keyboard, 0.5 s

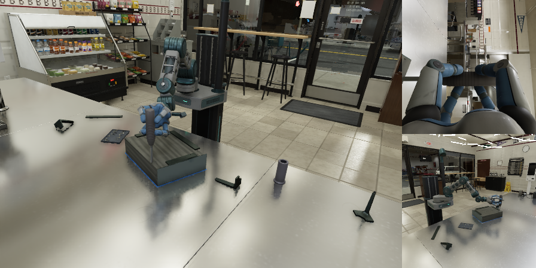R -161 371 867, -9 0 -100, -71 -70 6, 42, tips 0 -31 155, 31 0 155, 0 30 155, -31 0 155. Base. Camera 1358, 2 41 91, 100 -5 0

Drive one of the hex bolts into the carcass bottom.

> f1 w1 x15
